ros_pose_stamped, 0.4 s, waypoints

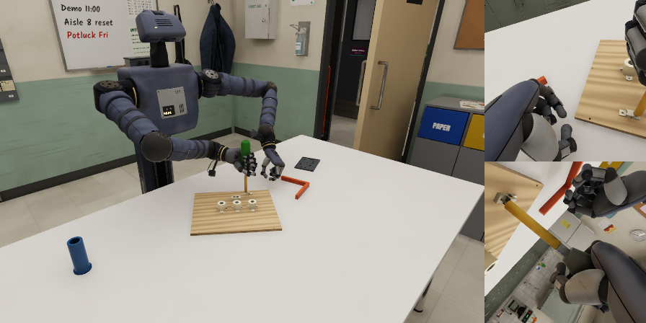R 492 99 141, 97 -24 -7, 23 96 -15, 0, tips 36 62 104, 20 34 73, 5 33 73, -9 28 69, -21 28 68. L 451 227 41, 0 -42 -91, -100 0 0, 3, tips 18 -34 106, 18 -60 108, 6 -43 74, -10 -40 66, -22 -39 59. Camera 1186 -617 624, -66 63 -41, 69 73 0
right_pose: {position: {x: 0.4916, y: 0.0992, z: 0.1405}, orientation: {x: 0.036, y: 0.732, z: -0.133, w: 0.667}}
right_gripper: {position: 0.0000}
right_thumb: {thumb_x: 0.0360, thumb_y: 0.0615, thumb_z: 0.1041}
right_index: {index_x: 0.0197, index_y: 0.0343, index_z: 0.0727}
right_middle: {middle_x: 0.0052, middle_y: 0.0329, middle_z: 0.0727}
right_ring: {ring_x: -0.0086, ring_y: 0.0280, ring_z: 0.0687}
right_little: {little_x: -0.0212, little_y: 0.0278, little_z: 0.0684}
left_pose: {position: {x: 0.4512, y: 0.2273, z: 0.0406}, orientation: {x: 0.691, y: -0.690, z: 0.153, w: 0.152}}
left_gripper: {position: 0.0031}
left_thumb: {thumb_x: 0.0177, thumb_y: -0.0338, thumb_z: 0.1062}
left_index: {index_x: 0.0181, index_y: -0.0602, index_z: 0.1081}
left_middle: {middle_x: 0.0061, middle_y: -0.0434, middle_z: 0.0742}
left_ring: {ring_x: -0.0098, ring_y: -0.0401, ring_z: 0.0661}
left_little: {little_x: -0.0216, little_y: -0.0392, little_z: 0.0591}

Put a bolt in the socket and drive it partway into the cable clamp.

right_pose: {position: {x: 0.4900, y: 0.0976, z: 0.1401}, orientation: {x: 0.036, y: 0.734, z: -0.132, w: 0.665}}
right_thumb: {thumb_x: 0.0341, thumb_y: 0.0651, thumb_z: 0.1025}
right_index: {index_x: 0.0211, index_y: 0.0442, index_z: 0.0570}
right_middle: {middle_x: 0.0052, middle_y: 0.0448, middle_z: 0.0547}
right_ring: {ring_x: -0.0102, ring_y: 0.0439, ring_z: 0.0546}
right_little: {little_x: -0.0213, little_y: 0.0388, little_z: 0.0444}
left_pose: {position: {x: 0.4509, y: 0.2272, z: 0.0407}, orientation: {x: 0.691, y: -0.690, z: 0.153, w: 0.152}}
left_gripper: {position: 0.0025}
left_thumb: {thumb_x: 0.0177, thumb_y: -0.0346, thumb_z: 0.1067}
left_index: {index_x: 0.0180, index_y: -0.0593, index_z: 0.1080}
left_middle: {middle_x: 0.0061, middle_y: -0.0436, middle_z: 0.0745}
left_ring: {ring_x: -0.0099, ring_y: -0.0401, ring_z: 0.0662}
left_little: {little_x: -0.0215, little_y: -0.0391, little_z: 0.0591}
